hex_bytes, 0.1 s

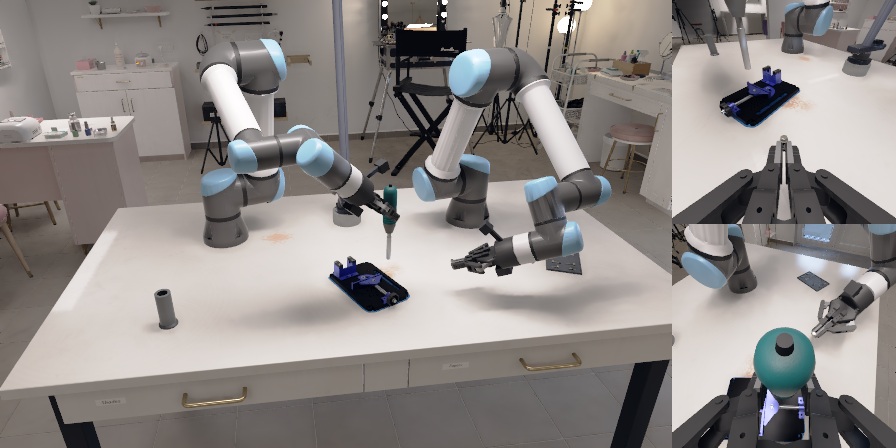R 114 538 1170, 62 68 39, 53 0 -85, 35. L 315 694 1173, -83 43 36, 38 -3 92, 3. Camera 785, -1 44 90, 100 3 0

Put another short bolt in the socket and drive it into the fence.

88389D7FE800800800B4F8627528AF7F68BA80EFFF
